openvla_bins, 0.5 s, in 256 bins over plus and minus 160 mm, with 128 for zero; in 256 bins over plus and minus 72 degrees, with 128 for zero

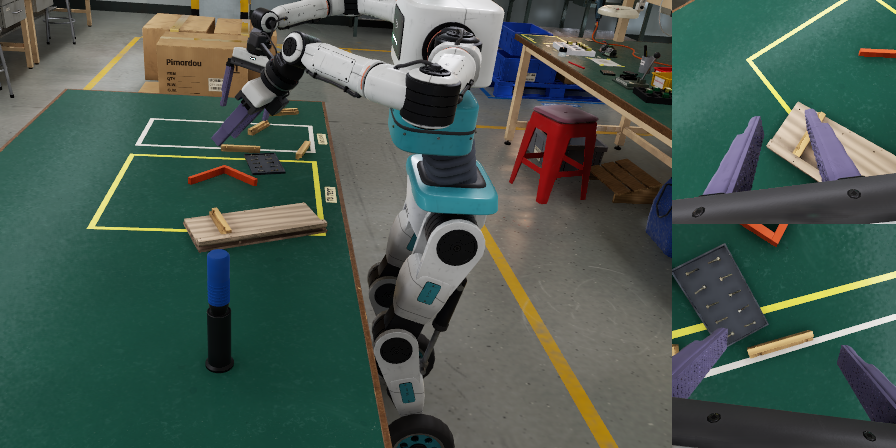R -269 -338 1877, -27 90 34, -92 -34 18, 126. L -227 -186 1327, -64 52 57, 41 -39 82, 48. Base. Camera 724, 7 -89 -46

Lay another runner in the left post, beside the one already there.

116 154 160 142 108 101 251 128 128 128 128 128 128 96 128 128 128
